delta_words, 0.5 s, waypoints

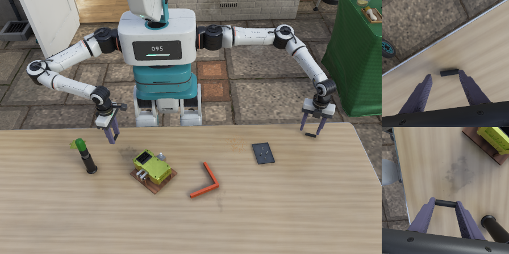R -382 1101 932, 1 100 0, -21 0 -98, 49. L 536 1129 981, 0 100 0, 93 0 -37, 64. Base. Camera 1173, -2 75 67, 100 3 0

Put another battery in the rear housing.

R right 105 up 48 near 90 cw 21 close 5 L down 1 B500500500
